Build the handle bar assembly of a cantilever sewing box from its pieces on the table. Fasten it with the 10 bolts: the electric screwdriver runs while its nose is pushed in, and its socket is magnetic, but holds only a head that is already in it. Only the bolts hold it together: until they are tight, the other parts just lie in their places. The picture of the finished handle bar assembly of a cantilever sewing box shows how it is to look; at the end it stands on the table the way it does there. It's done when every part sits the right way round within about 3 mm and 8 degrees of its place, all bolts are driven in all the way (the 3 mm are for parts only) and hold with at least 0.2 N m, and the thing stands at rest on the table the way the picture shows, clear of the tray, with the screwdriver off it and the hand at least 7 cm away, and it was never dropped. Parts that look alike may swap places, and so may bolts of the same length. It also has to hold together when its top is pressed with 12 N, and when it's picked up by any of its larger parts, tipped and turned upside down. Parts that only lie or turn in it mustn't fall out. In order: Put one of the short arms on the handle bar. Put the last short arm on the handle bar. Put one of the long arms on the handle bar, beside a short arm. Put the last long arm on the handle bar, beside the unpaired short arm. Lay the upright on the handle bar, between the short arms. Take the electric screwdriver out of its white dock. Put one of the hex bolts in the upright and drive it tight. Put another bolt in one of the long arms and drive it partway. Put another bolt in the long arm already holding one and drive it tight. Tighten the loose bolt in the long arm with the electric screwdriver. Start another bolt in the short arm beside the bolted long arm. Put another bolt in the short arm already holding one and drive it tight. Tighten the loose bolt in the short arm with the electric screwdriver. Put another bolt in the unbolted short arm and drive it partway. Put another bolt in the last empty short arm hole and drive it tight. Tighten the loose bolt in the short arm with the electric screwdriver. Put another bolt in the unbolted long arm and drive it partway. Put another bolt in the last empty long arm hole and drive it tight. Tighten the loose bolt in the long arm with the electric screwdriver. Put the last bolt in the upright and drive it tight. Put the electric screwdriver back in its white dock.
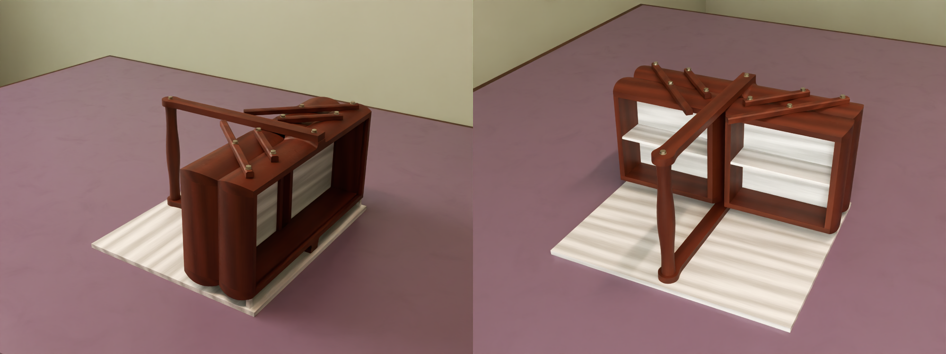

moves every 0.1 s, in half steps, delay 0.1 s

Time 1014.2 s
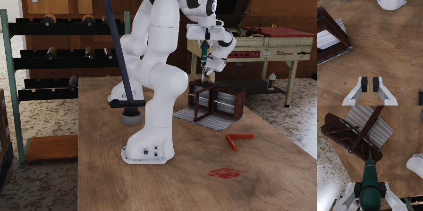C520 R565578694500600500400500503030e517507585 L579632761444575464458512590009e514522757

R502508499 L504538598520508462500
L504540600519508464500
L506538600519508464500
R500510498 L506538600519508464500
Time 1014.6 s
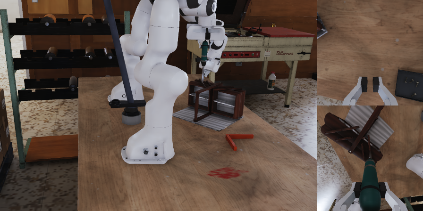C520 R565578694500600500400500503030e517507585 L579641782464591477467510594009e510519760

L506538598521510464500
R500510500 L504538600521508464500
L504536600518508469500
L502536598515506475500
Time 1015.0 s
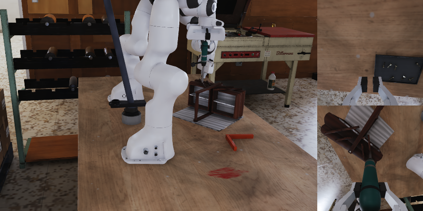C520 R565578694500600500400500503030e517506585 L581648803487599492476505597009e509520765

R500510498 L504540575510504484500
L502544550506500491500
L500540523
L500530508
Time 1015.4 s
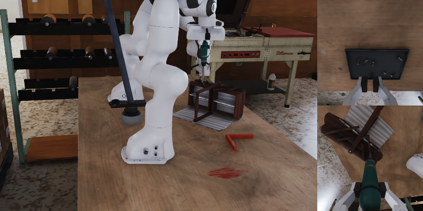C520 R565578693500600500400500503030e517506585 L581655818498600499479501598009e512526772

R500512498 L502514500
hold
hold
hold
